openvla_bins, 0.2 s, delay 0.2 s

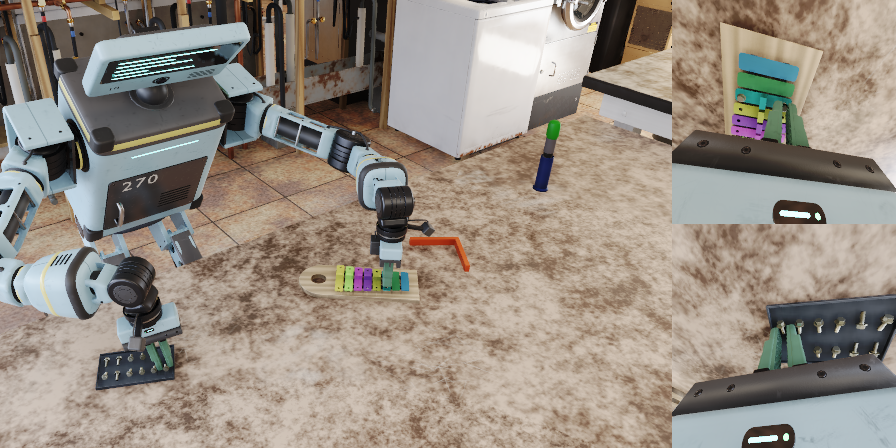R -345 275 1247, 12 82 56, -94 28 -20, 10. L 120 130 1457, -3 85 52, -5 52 -85, 7. Base. Camera 915, 3 -85 -53

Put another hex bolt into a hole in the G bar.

128 128 128 128 128 128 0 129 128 128 128 128 128 0 128 128 128
